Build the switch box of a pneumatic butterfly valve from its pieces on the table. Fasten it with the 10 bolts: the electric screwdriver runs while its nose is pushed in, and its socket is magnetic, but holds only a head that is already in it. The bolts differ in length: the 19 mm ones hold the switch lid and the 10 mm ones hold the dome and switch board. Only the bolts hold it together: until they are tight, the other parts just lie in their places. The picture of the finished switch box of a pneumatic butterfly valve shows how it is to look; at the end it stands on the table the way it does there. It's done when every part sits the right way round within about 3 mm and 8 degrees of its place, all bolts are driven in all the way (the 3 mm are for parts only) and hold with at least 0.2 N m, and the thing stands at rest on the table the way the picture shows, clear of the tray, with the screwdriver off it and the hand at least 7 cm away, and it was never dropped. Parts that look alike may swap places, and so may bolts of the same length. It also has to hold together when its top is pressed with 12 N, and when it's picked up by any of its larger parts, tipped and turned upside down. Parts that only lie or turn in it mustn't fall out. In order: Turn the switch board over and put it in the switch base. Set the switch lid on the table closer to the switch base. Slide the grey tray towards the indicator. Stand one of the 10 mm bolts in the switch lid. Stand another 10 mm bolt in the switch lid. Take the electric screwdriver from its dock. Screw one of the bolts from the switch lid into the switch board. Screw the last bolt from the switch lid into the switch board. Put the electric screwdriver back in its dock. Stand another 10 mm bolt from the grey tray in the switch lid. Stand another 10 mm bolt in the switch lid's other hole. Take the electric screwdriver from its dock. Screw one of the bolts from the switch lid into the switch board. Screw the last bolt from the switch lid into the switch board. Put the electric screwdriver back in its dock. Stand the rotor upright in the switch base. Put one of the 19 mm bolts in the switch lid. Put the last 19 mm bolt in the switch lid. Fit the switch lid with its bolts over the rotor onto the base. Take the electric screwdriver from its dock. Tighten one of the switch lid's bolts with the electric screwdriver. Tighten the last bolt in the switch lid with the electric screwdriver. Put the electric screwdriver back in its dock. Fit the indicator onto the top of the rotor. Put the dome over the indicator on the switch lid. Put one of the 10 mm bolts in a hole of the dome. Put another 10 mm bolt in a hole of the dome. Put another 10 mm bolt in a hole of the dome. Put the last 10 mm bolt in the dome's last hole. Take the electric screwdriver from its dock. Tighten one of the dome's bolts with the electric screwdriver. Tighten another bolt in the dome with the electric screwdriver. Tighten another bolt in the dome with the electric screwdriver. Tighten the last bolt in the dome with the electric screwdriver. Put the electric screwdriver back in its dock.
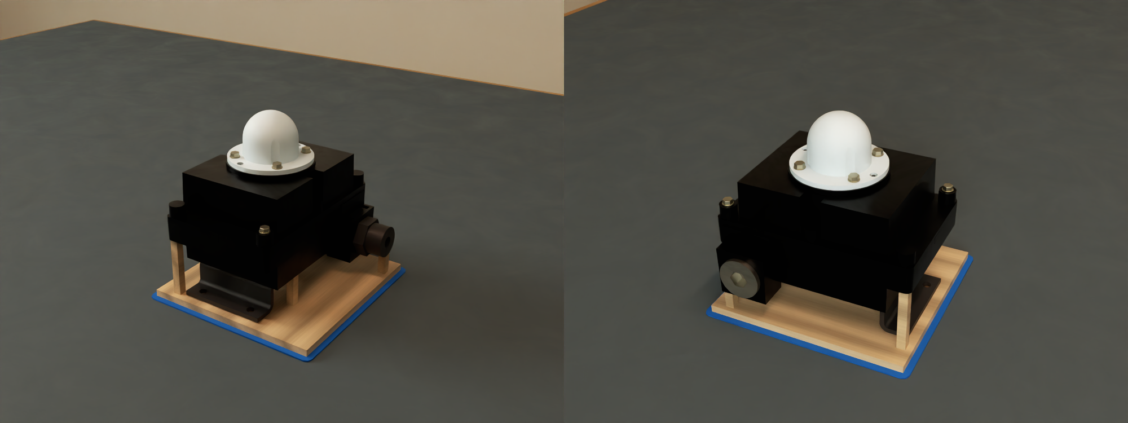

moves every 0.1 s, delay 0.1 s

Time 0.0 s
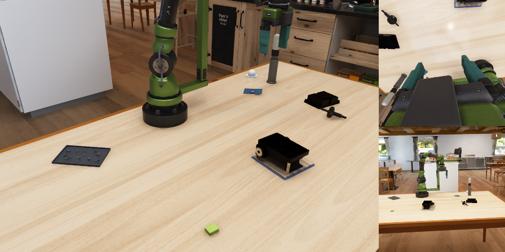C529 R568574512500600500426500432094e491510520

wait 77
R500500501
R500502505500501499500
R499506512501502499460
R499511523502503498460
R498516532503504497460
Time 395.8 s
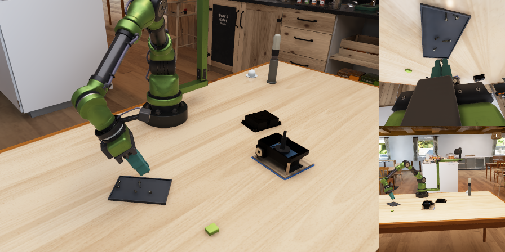C529 R475624415543589513472499596006e476530468

R547485514498501511500
R547486516498501512500
R547489519498501512500
R546492521498501511500
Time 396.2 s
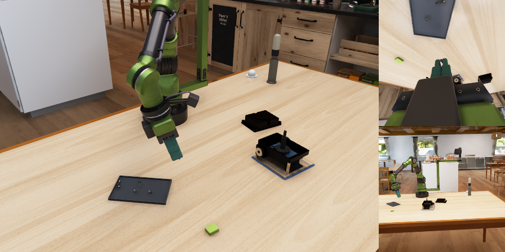C529 R496617421527596509473498596006e489521481

R545494523498501511500
R544494525498501512500
R543494528498501512500
R543494530498501511500
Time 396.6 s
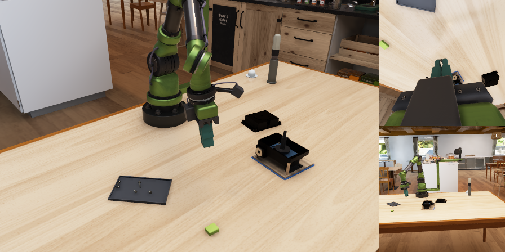C529 R515614431510599505475497597006e497517494

R542495531498501511500
R541496532497501512500
R539497534497501512500
R537499535498501512500
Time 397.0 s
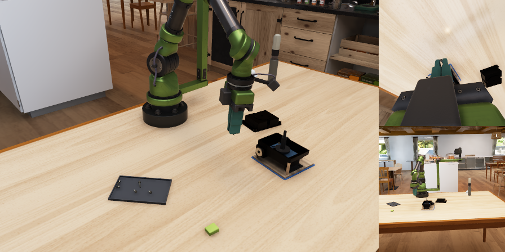C529 R533611445493600501476498597006e503516503

R535500537498501512500
R534501538497501512500
R531503540497501512500
R528505542497501511500
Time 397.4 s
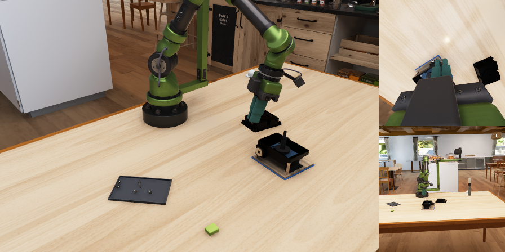C529 R548611461475597496478498598006e512519509

R526506544497501511500
R525507545497501512500
R523510546497501512500
R521512546497501512500
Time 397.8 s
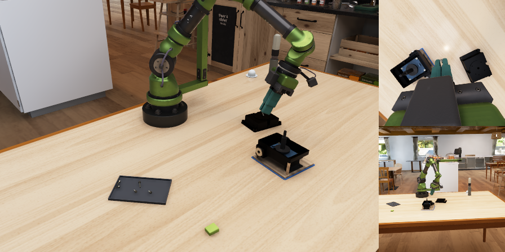C529 R560613479458591492480499598006e523525517

R520512546497501512500
R520512547497500512500e526527514
R516514547497500512500e524528508
R512517546497501511500e522530506
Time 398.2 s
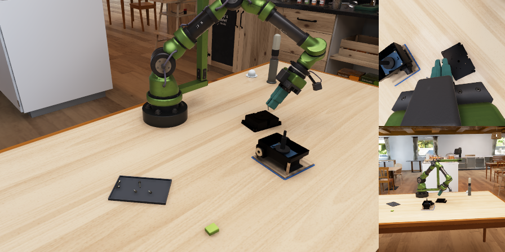C529 R569618500443581488481501598006e535536525

R509520543497501510500e522532507
R509522539497501510500e521536508
R507522531498500508500e518534505
R505521522499500505500
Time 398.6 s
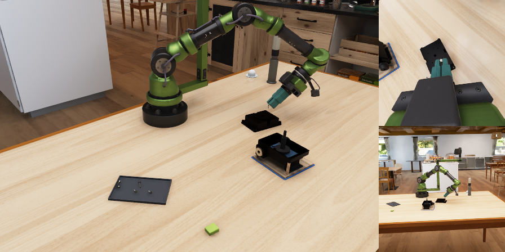C529 R573627518430570485482503598006e544550528

R503516511
R501511504
R500506500500500500500
hold
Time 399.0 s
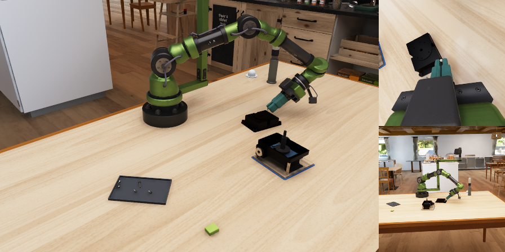C529 R574634524427567484481504598006e548558530

hold
hold
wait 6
R501501499
hold
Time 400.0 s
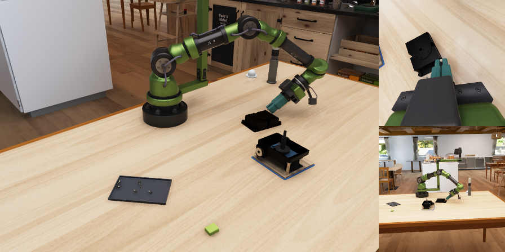C529 R574634524427566484481504598006e548559530

hold
R500501500
R500502500
R500502499
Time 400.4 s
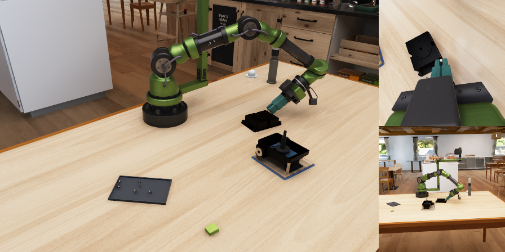C529 R574635524427566484482504598006e548559530

R500502500
R500502500
hold
R500501500
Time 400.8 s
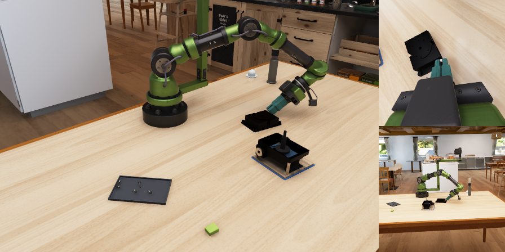C529 R574636524427566484482504598006e548560530

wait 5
R500500500500500500506
hold
hold
hold
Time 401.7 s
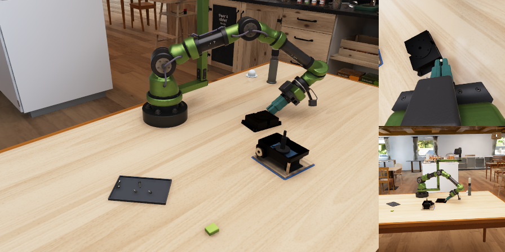C529 R574636524427566484482504598012e549560530

hold
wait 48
R500499500
R500497499
R500494499
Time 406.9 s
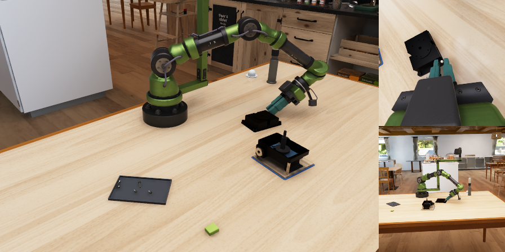C529 R574636524427566484481504598012e548560530

R500489497
R498484492501498499500
R495481482503495498500
R493480472504493497500
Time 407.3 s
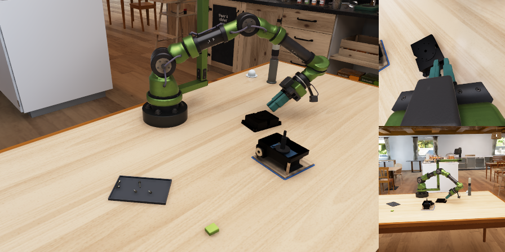C529 R574630521428567483479503598012e547556529

R490481461505490495500
R487484454506488494507e480466477
R484487452507487495500
R482489451506486495500
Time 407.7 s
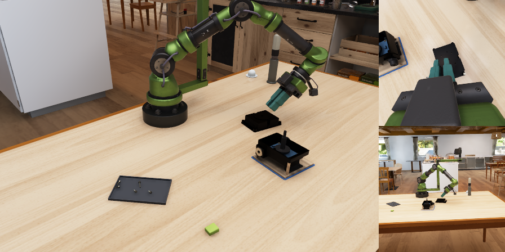C529 R569623504436574479465497594012e540543522

R478490452506486495500
R475492452505485495500
R474493452504485495500
R472494453504485495500
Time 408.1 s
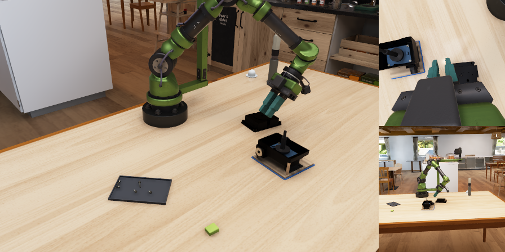C529 R560619483447580472445492583019e529530513

R469495455504485496500
R467496458503485496500
R465498459502484496500
R463499460502484497500
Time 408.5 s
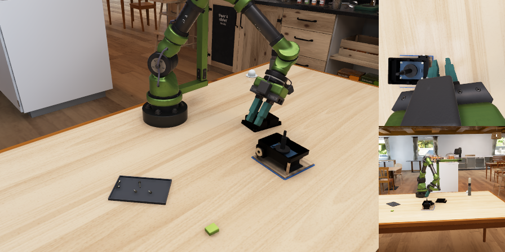C529 R546617464460585467427492568019e515521508

R461500461502484497500
R460501462501484497500
R459502464500484497500
R458503465500484497500
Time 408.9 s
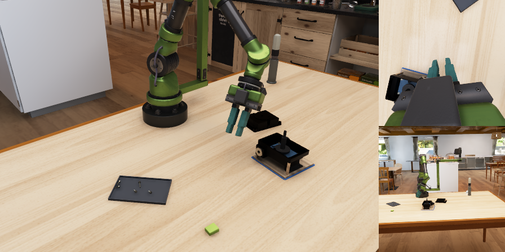C529 R529617447472588461413494548019e502515506

R456504468500484498500
R455506472499484498500
R455508475498484498500
R454509476497484498500
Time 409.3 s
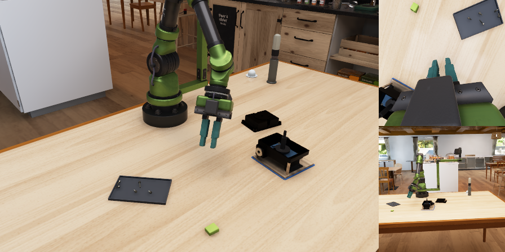C529 R510620433486588455403498526019e492512505

R452511478497483499500
R451512480497483499500
R451513482496484499500
R452514486495485499500
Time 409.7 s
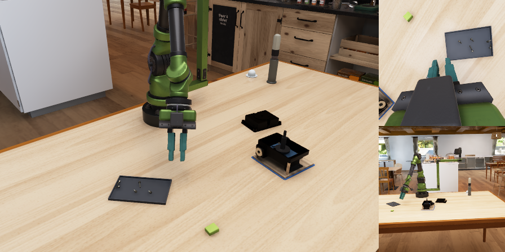C529 R490625424500586450400500501019e486513500

R454516490495486500500
R460518492496487500500
R470517494496490500500
R480515496497494500500e500513475
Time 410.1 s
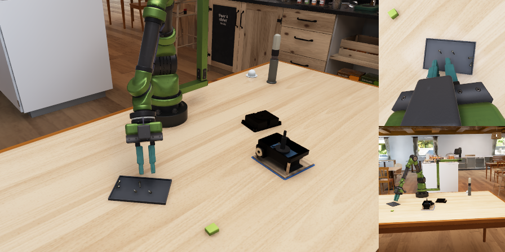C529 R471633420511583446402501481019e483517488

R490510497
R497506498499499500500
hold
hold
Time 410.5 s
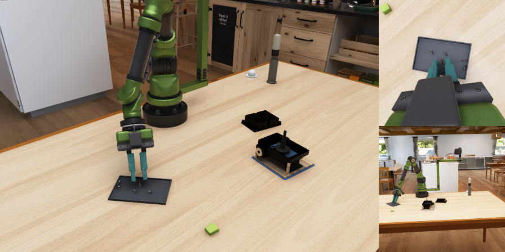C529 R468636419513582444403500477019e483521480

hold
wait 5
R500501500500500500494
hold
R500502499
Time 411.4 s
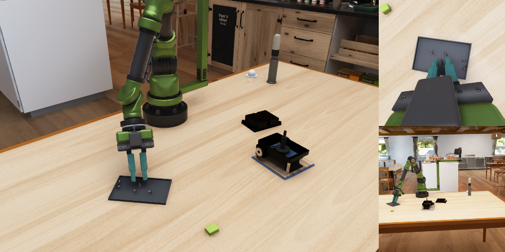C529 R468637419513582444403500477019e483521480

R500503499501500500504
R501503500
R501503500500500500500
hold
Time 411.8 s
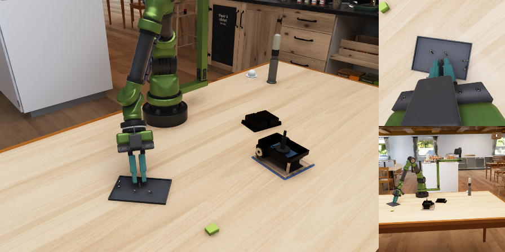C529 R468638419513582445403500477013e483522479

R500501499
hold
R500500500500500500495
hold
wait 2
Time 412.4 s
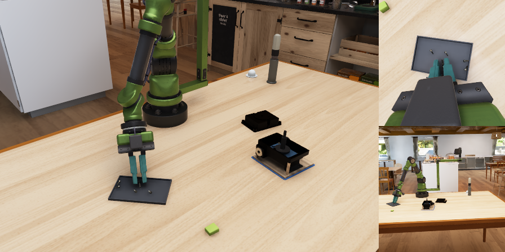C529 R468638419513582444403500477013e483522478

R500500500500500500497
hold
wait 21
R500498500
R500494500
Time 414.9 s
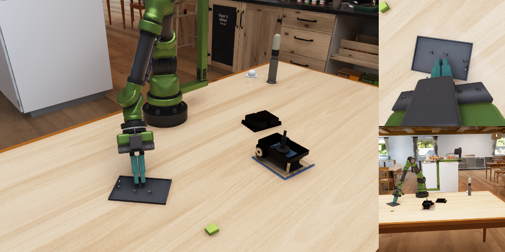C529 R468638419513582444403500477006e483522478

R502490501500498501500
R504487501500496502500
R507487502501492504500
R510490503501489506500
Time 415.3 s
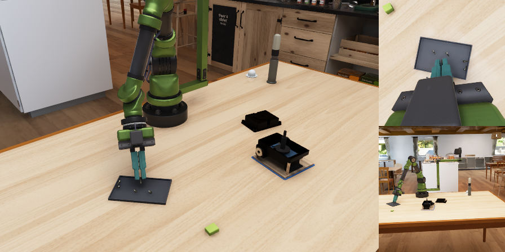C529 R469634419514582445403499474006e482519483

R513493503501486507500
R515496503502483508500
R516498504502482508500
R516498505501482508500
